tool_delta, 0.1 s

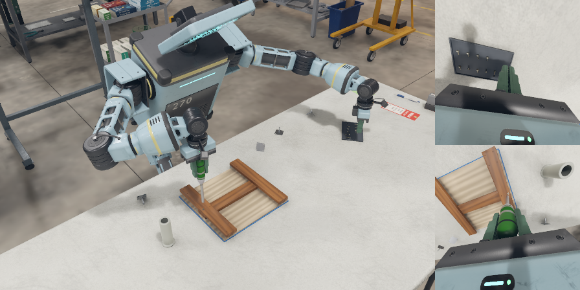R -100 903 1050, 0 100 0, -86 0 -51, 31. L 594 1063 1488, -1 100 -1, -25 -1 -97, 2. Base. Camera 1122, -3 60 80, 100 4 0

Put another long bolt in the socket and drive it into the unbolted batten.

R500471472500500500469 L472529487492491494499
